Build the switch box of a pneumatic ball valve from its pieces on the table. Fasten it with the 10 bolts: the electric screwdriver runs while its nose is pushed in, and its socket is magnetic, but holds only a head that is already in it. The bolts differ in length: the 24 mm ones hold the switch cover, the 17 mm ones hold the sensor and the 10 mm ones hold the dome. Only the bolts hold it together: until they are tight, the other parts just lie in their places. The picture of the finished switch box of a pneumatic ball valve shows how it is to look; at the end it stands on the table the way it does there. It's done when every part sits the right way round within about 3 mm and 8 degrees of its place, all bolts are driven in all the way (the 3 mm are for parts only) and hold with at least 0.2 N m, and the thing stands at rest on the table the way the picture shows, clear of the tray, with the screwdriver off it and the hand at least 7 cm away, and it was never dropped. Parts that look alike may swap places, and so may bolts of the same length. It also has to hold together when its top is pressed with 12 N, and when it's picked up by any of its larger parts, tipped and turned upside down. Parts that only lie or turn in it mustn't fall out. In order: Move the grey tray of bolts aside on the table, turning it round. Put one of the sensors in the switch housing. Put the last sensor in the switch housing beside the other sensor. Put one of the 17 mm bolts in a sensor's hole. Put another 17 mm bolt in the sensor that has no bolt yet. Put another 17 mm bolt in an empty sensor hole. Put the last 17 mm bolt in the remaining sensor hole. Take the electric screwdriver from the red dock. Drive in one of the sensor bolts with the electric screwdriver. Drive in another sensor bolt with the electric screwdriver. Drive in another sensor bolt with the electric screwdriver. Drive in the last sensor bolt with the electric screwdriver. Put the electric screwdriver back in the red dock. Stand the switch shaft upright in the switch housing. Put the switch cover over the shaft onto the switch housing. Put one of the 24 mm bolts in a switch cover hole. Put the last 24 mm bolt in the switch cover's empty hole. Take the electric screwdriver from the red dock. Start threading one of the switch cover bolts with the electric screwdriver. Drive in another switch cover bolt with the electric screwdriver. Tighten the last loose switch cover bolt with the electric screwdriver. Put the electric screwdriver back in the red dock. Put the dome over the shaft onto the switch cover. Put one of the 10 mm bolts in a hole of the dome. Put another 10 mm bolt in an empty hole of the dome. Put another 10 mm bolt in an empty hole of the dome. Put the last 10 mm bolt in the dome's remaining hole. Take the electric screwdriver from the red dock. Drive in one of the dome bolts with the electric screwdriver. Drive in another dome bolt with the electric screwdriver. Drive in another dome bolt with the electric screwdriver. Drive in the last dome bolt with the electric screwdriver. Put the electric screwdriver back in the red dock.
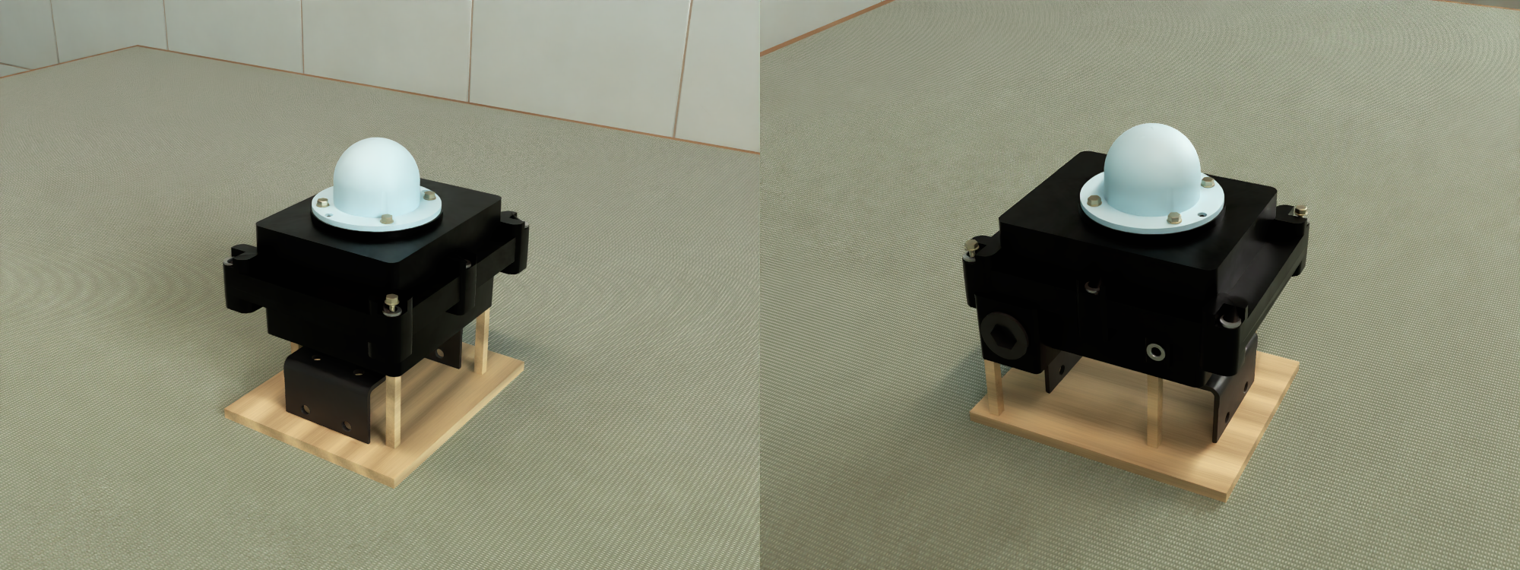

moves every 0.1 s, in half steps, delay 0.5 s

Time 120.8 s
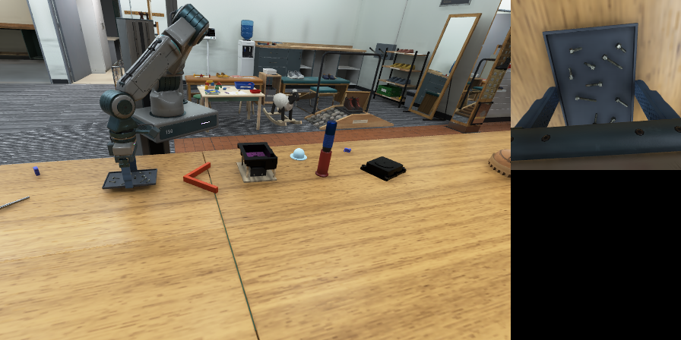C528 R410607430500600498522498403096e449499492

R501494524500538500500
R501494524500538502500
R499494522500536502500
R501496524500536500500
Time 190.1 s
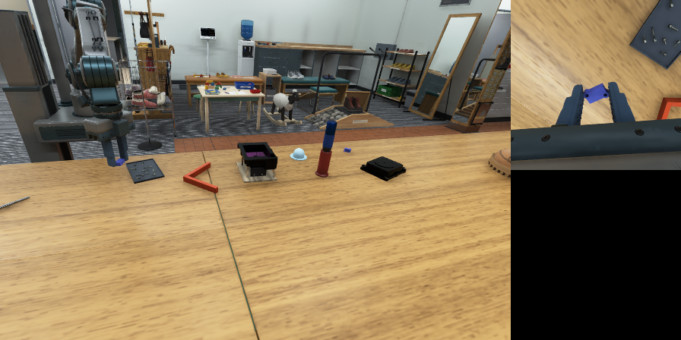C528 R412584413502600501535498594031e371496484

B501500500
B506500500
B513500500
B522500500
B530500500
B538500501
B545500501
R502500502 B552500501
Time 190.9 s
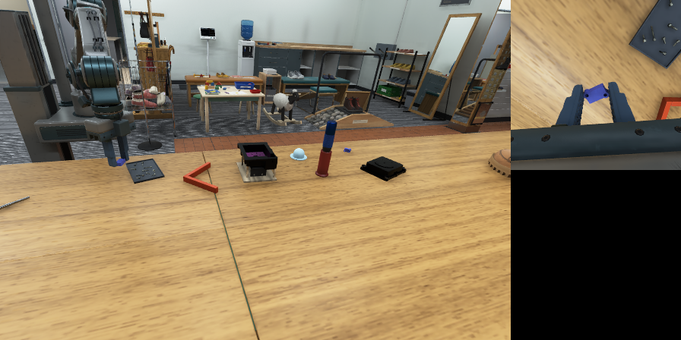C528 R413584413502600502535498594031e373496485

B558500500
R500500500 B563500500
B567500500
B570500500
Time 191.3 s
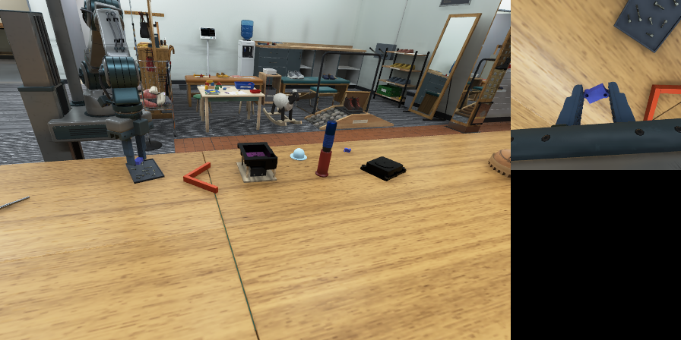C528 R427584418502600502535498594031e387496489

B573500500
B576500500
B577500501
B577500501
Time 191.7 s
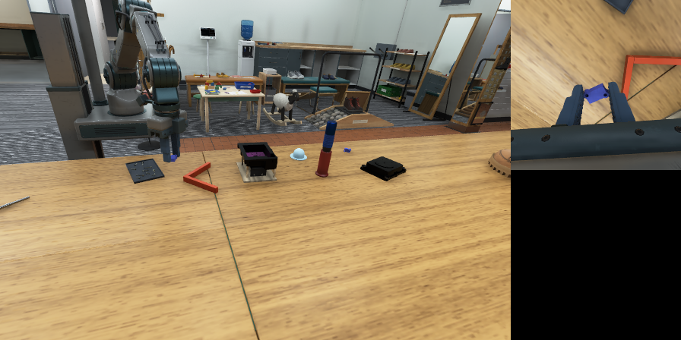C528 R451584425502600501535498594031e411496497

B575500501
B573500500
B570500500
B567500500
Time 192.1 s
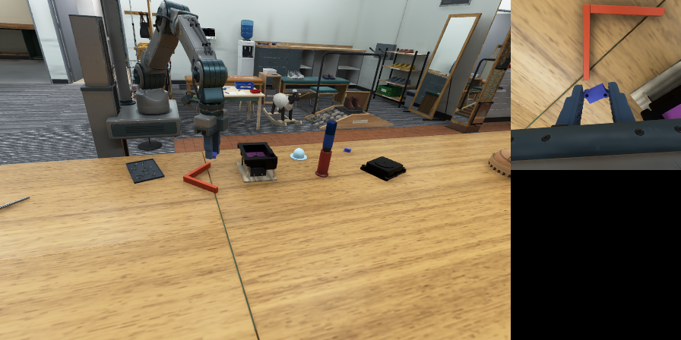C528 R484584436502600501535498594031e440496506

B563500500
B558500500
B551500500
B544500500
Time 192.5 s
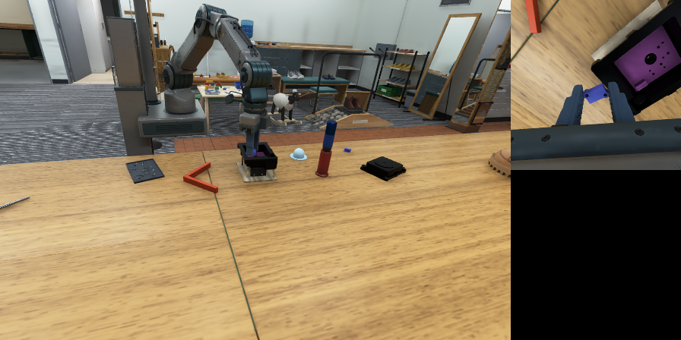C528 R509584444502600501535498594031e469496515

B537500500
B530500500
B522500500
B513500500
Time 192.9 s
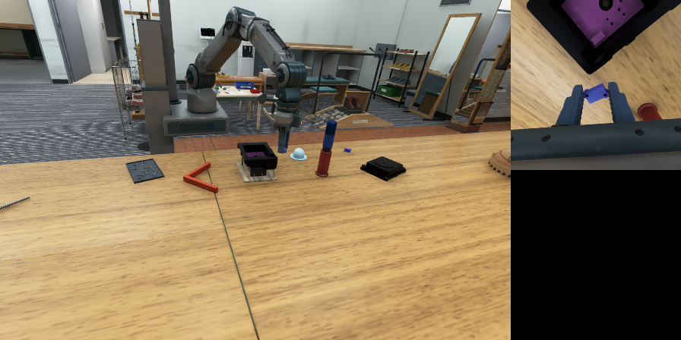C528 R534584452502600501535498594031e492496522

hold
hold
hold
hold
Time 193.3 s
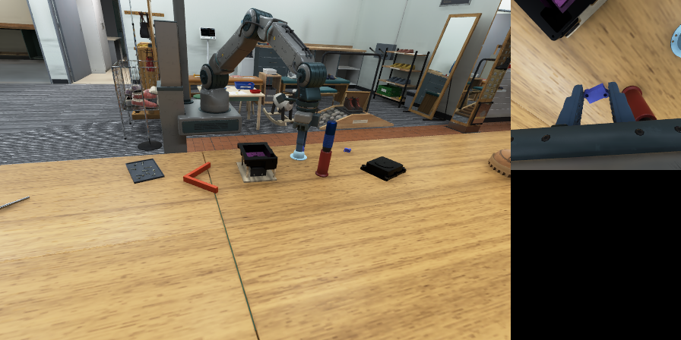C528 R545584455502600501535498594031e504496526

hold
hold
hold
hold
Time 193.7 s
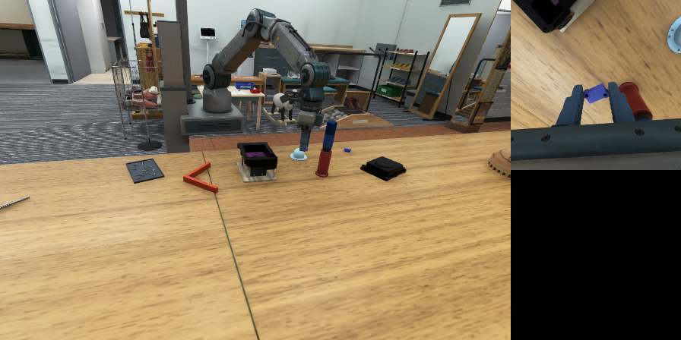C528 R546584455502600501535498594031e505496526

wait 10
R496500502
R488500504500498500500
R474500507500494500500
R456502513500492500500
R437504520500488500500
R423504526500486500500
R415506530500484500500
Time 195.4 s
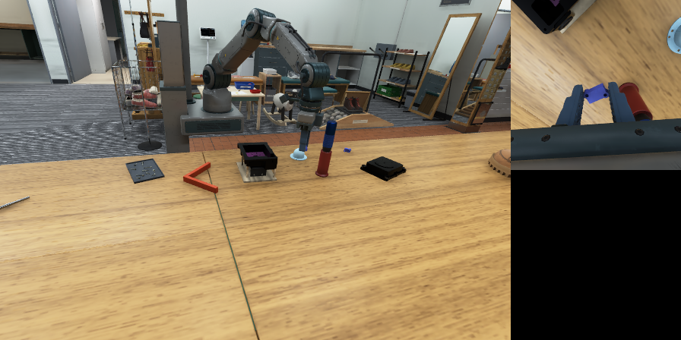C528 R545584456502600501534498594031e505495527

R411508532502484502500
R415510530502484502500
R425510524500486502500
R440510519500488500500
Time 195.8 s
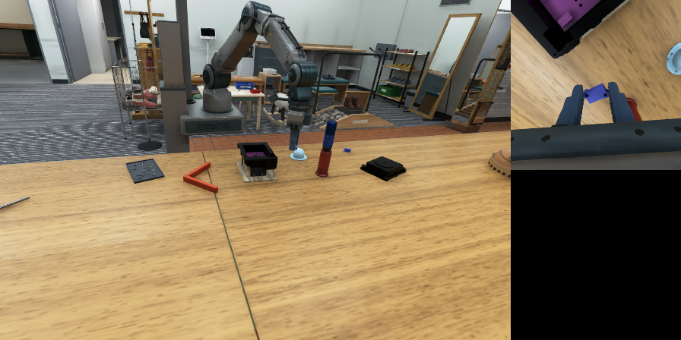C528 R533585459502600501527498596031e498488529

R458508513500490500500
R474506509
hold
hold
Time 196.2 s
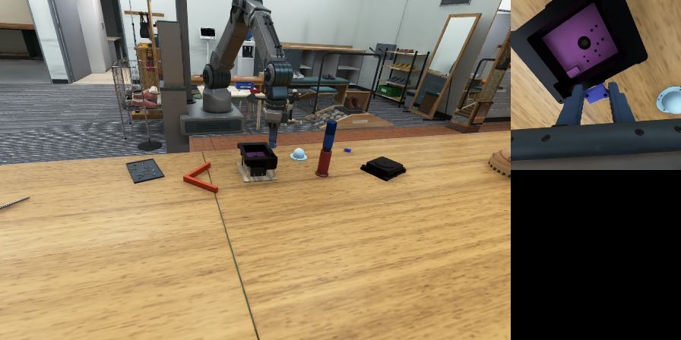C528 R516587465501600502516498599031e490481533

hold
hold
hold
hold
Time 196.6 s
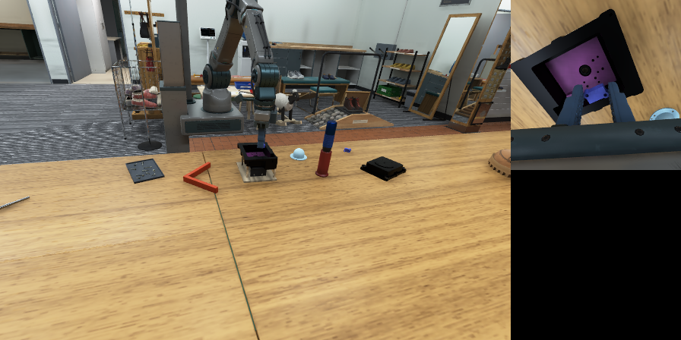C528 R510588467501600502512498599031e487479533

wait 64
R500502496
R500506492
R500512490500502500500
R502516492
R502522494498502500500
R502524496
R500522498
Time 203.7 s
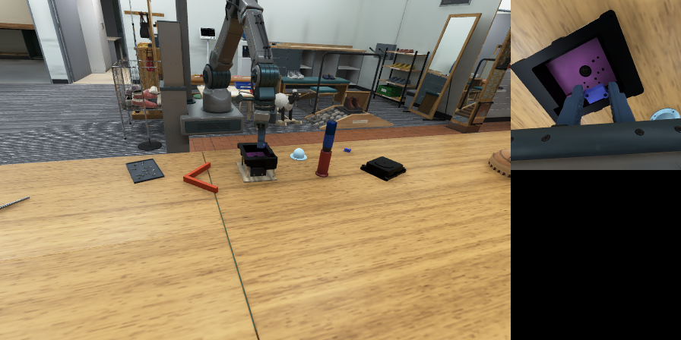C528 R510589466501600502512498599031e487479533

R498518500
R498512500
R500506500
R500502500
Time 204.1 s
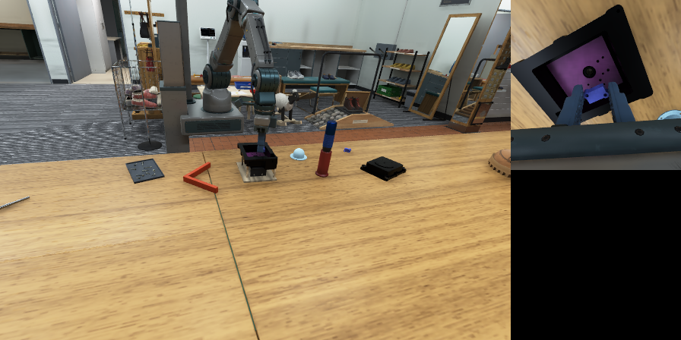C528 R510592465501600501513499599031e488481531

hold
hold
hold
hold
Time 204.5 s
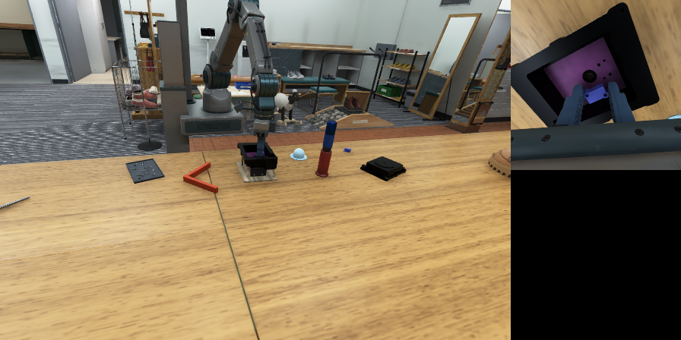C528 R510595465501600501513499599031e489483529

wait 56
R500502502
hold
R502504502
R502506502
R500508502
R498506500
R500500500
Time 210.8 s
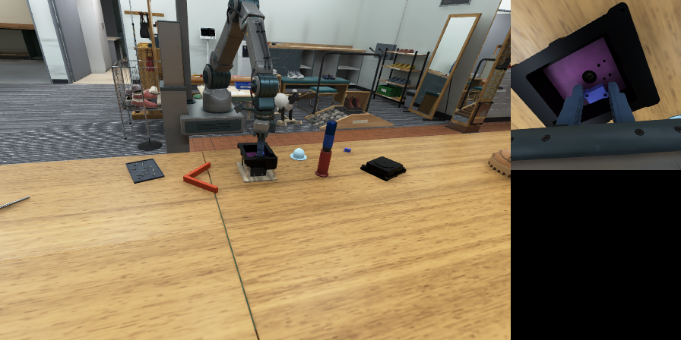C528 R510596465501600501513499599031e489483529

hold
hold
hold
hold
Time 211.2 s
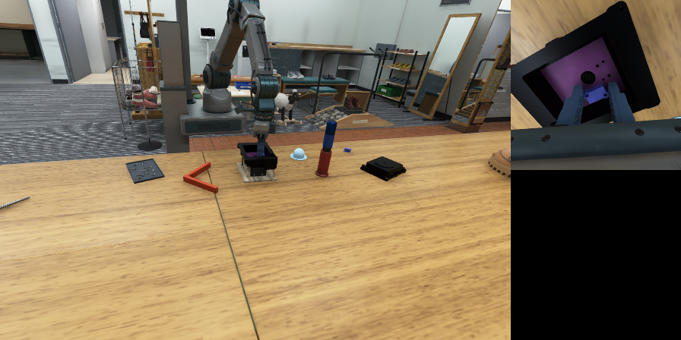C528 R510597465501600501513499599031e489483529

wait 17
R500500500500500500514
R500500500500500500504
hold
hold
hold
hold
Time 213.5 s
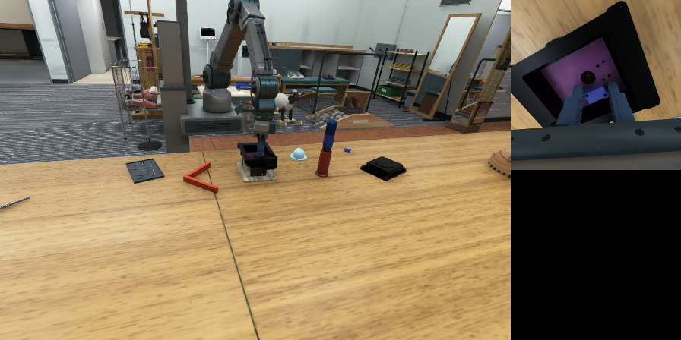C528 R510596465501600501513499599031e489483529

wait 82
R500496500
R500492500
R500482500
R500472502
R508466506500496502500
R520466512500492504500
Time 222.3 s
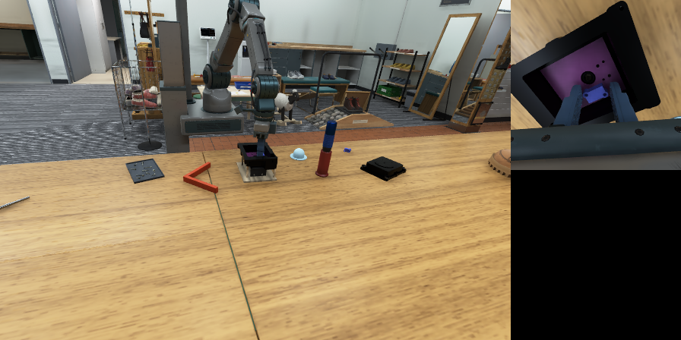C528 R510596465501600501513499599035e489483529

R541472523502484508500
R559482535502476512500
R575492546500468514500
R583498548500466516500
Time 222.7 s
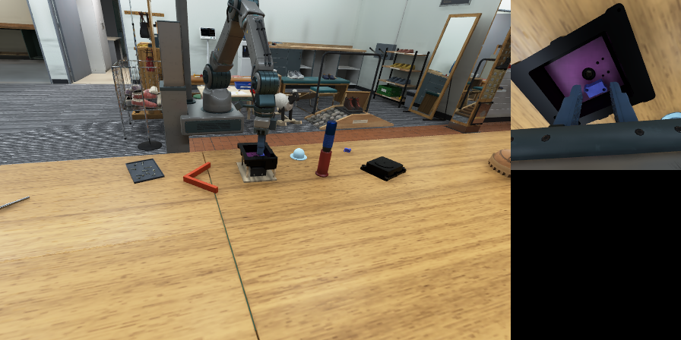C528 R511591466500600501511499599035e488481531

R587502550498464518500
R589506550498462520500
R591506550496462520504
R591508550496464518500
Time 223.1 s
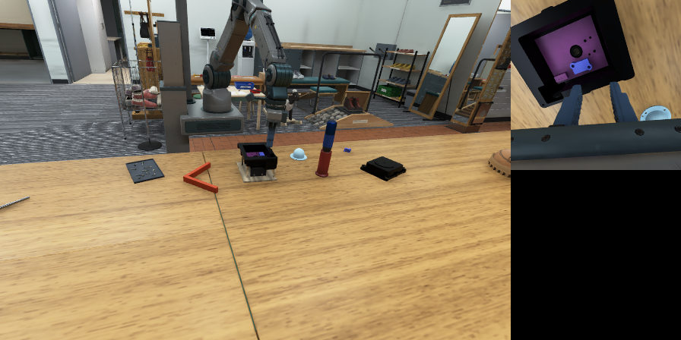C528 R524587473492600500493499600035e494480536

R589508550494464518500
R585510550494466518500
R583510550492466516500
R583512550492466516500
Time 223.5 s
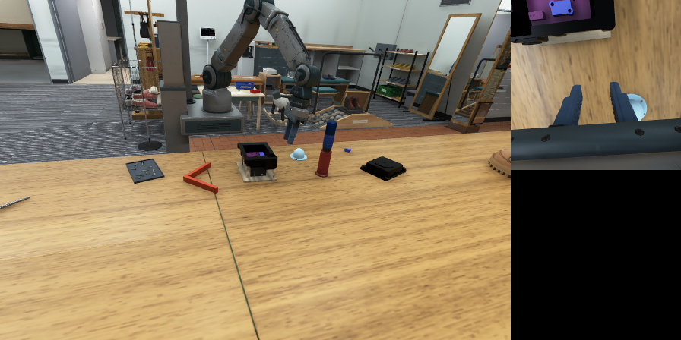C528 R539588482480598496471498596039e506483542

R583512550490466516506
R583516550488466516500
R583518548486466516505
R585520550486466516500
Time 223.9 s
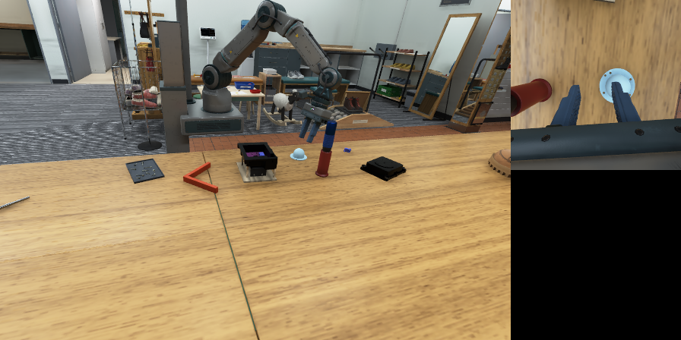C528 R557590492471594485449498586039e517489549

R587520548484466514500
R589520548484466512500
R587522546482466512500
R587526546482468512500
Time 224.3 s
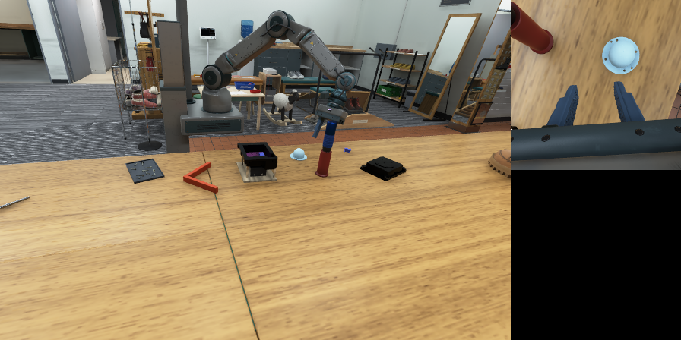C528 R576593503465588468428497569048e529497558

R579530542482470510505
R571530538484472508500
R553528531486478504500
R537522523490484502497
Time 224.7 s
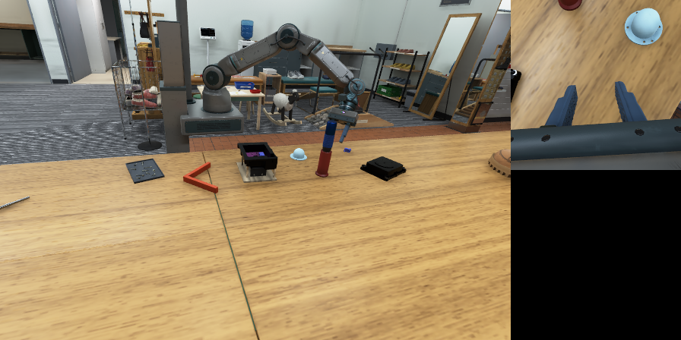C528 R592597512467581452415497553048e539508568

R522512513494490502500
hold
R502500502
hold
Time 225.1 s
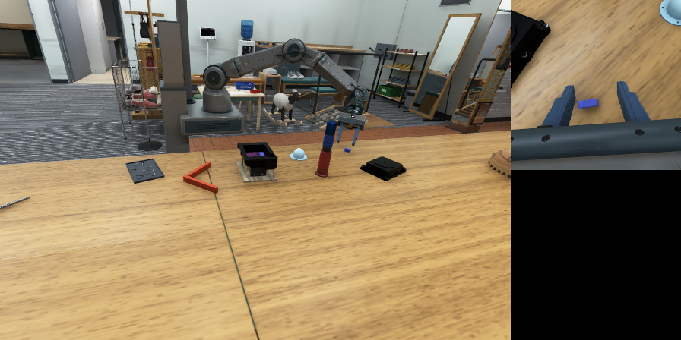C528 R606603520473573437407497536053e546521576

hold
hold
hold
hold
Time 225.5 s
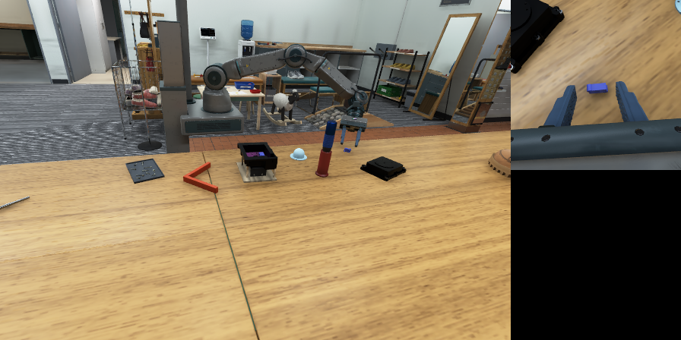C528 R609604522475571434405497532050e547524578

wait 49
R500500500500500500497
R500502498500500500507
R498506496500500500495
R496512496
R496516496500502500500
R498518496
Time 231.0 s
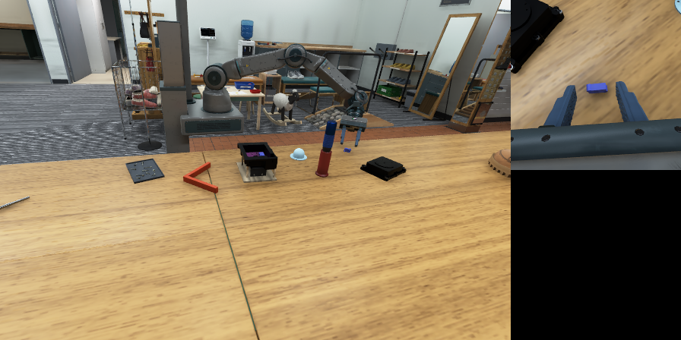C528 R609604522475571434405497532047e547524578

R498518496
R500514498
R500510500500500500503
hold
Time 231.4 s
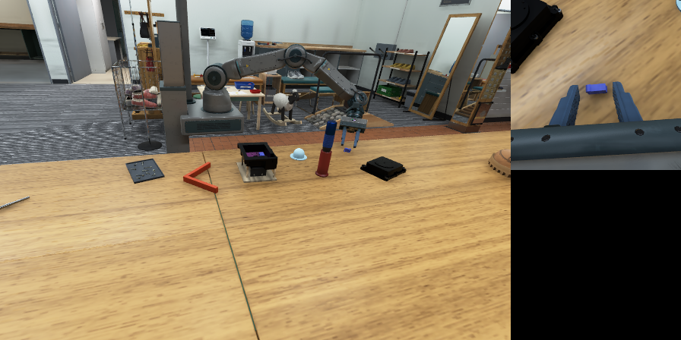C528 R608607521475571434406497533042e547525578

R500502500500500500495
hold
hold
hold
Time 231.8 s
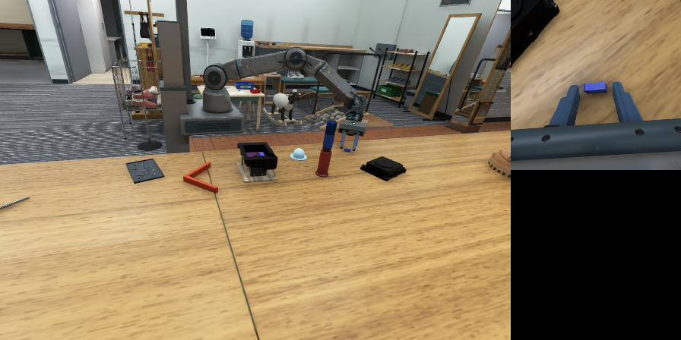C528 R608610520475571435406497533045e548527577

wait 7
R500500500500500500494
hold
R498500500500500500494
hold
R500500500500500500494
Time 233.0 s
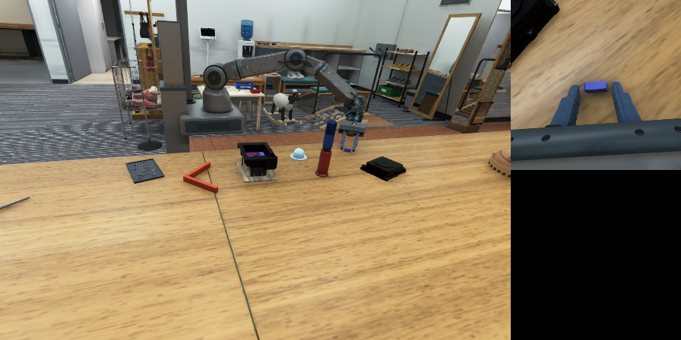C528 R608610520475571435406497533040e548527577

hold
hold
hold
hold
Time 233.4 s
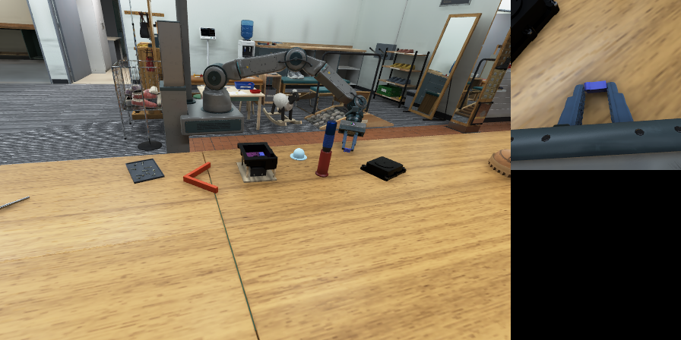C528 R608610520475571435406497533028e548527577

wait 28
R500500500
R500496500500500498500
R500490500504502496500
R500484500508506490500
R500484498516512482500
R500488498525518473500
R500492498531524465500
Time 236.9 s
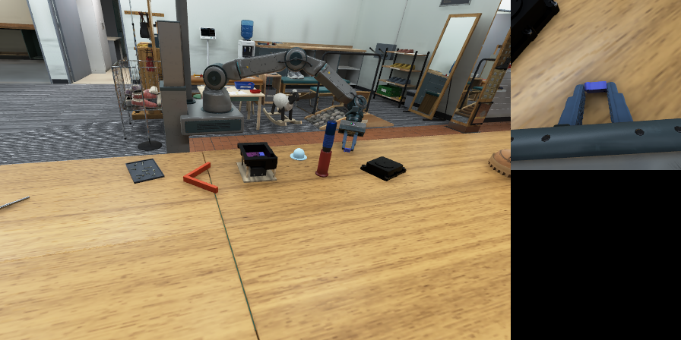C528 R608610520475571434406497533028e548527578

R500496500533526461500
R498498500535528459500
R498498498537528459500
R500498498537528459500
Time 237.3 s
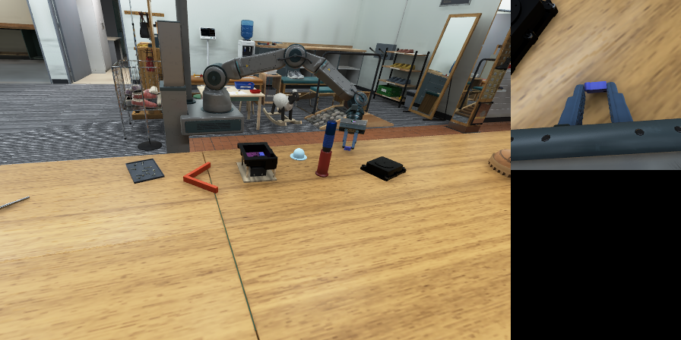C528 R608607520478578442408502538028e545520573

R500498498537526457500
R500498500537526457500
R498498498537526457500
R500500498537526459500
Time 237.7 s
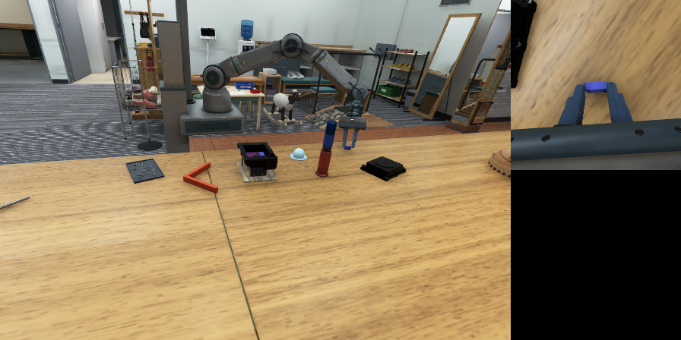C528 R608607520495595468421516559028e538509563

R500502498537526459500
R498502500537528459500
R498502500537528459500
R500500500535526459500
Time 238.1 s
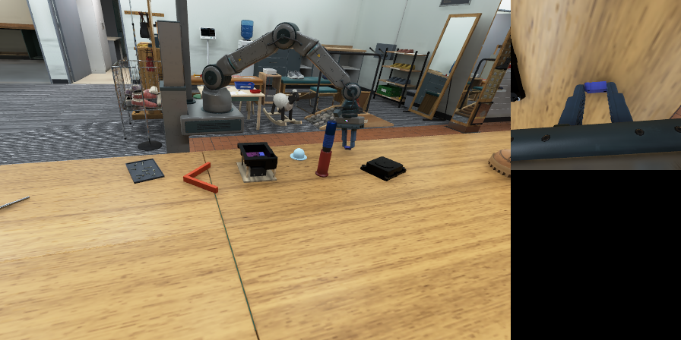C528 R608606520517598488437520575028e528501550

R500504498533522463500
R500506498527518469500
R500508500521514476500
R500510502512508484500
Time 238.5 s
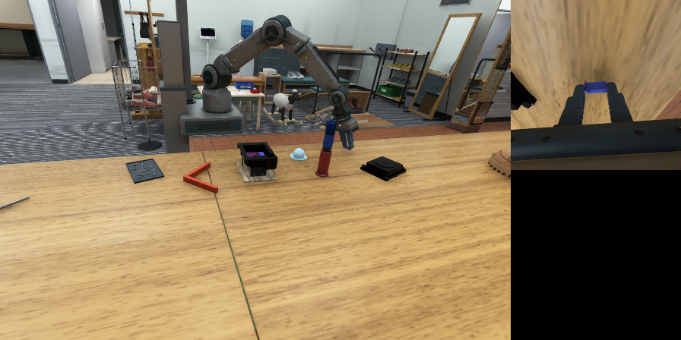C528 R608607520544589506459514590028e516500533

R500510502
R500508502
R500504502500500500500
R500502500
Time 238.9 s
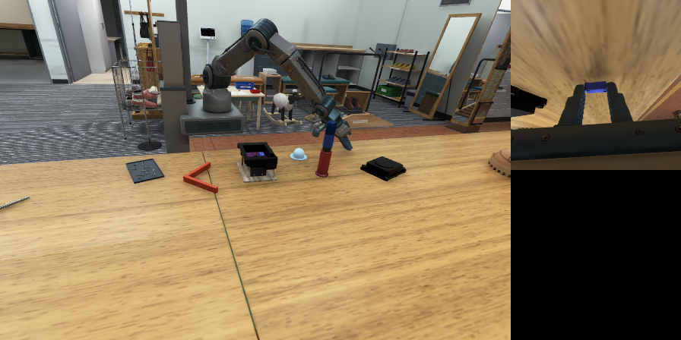C528 R608608519566574515476502597028e503509515

hold
hold
hold
hold
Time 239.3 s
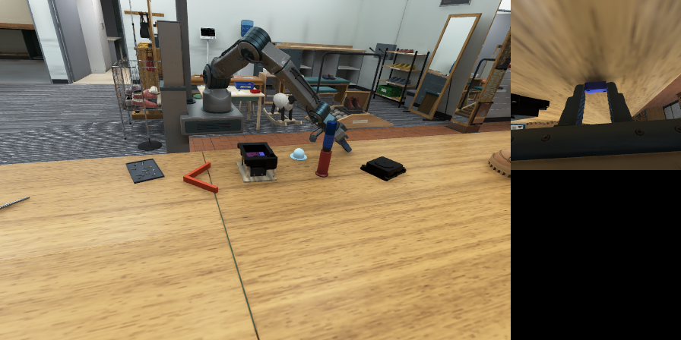C528 R607610520570570516478500598028e500512512

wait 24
R500504500
R500506500
R500508500
R498506500
R500500500
hold
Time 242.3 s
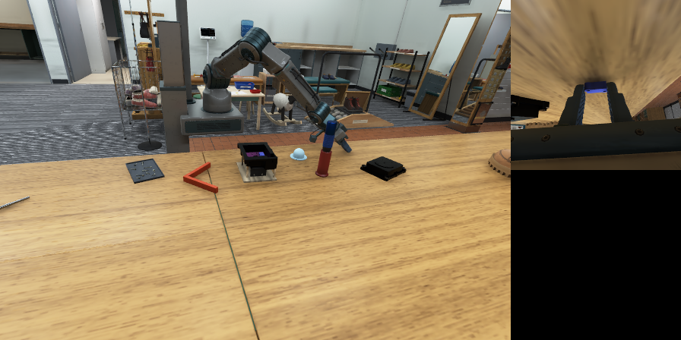C528 R607610519569570516478500598028e501512512

hold
hold
hold
hold
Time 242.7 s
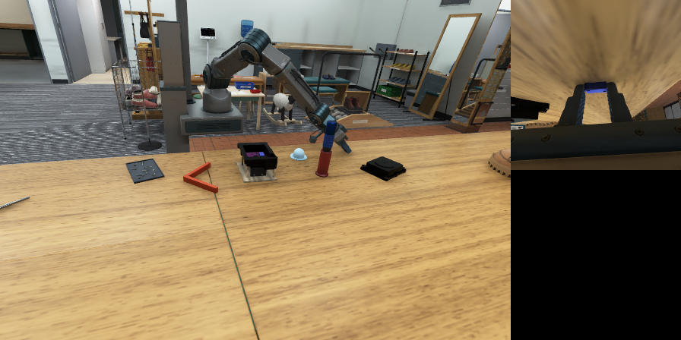C528 R608611519570570516478500598028e501513511

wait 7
R498500502500500500515
hold
hold
hold
hold
hold
